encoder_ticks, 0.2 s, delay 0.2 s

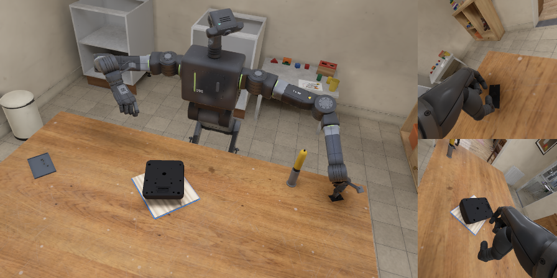R joints 74 76 -45 118 109 -79 -17, 378 -268 295, 0 0 -100, 50 87 0, 31, tips 16 16 107, 16 78 108, 6 44 74, -10 40 66, -22 39 60. L joints 81 80 -105 65 74 -90 138, 276 710 31, 0 0 -100, 85 -53 0, 8, tips 17 -31 106, 18 -63 107, 6 -44 74, -10 -40 66, -22 -39 59. Torso joints 263. Base. Camera 1379 324 1126, -75 -17 -65, -28 96 7
2888,2910,1531,3393,3285,1151,1860,31,16,16,107,16,78,108,6,44,74,-10,40,66,-22,39,60,2969,2959,849,2791,2887,1022,3617,8,17,-31,106,18,-63,107,6,-44,74,-10,-40,66,-22,-39,59,263,0,0,2048

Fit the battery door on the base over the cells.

2888,2910,1531,3393,3285,1151,1860,31,16,16,107,16,78,108,6,44,73,-10,40,66,-21,39,60,2948,2953,844,2785,2896,1044,3624,8,17,-31,106,17,-64,107,6,-44,74,-10,-40,66,-21,-39,59,263,0,0,2048
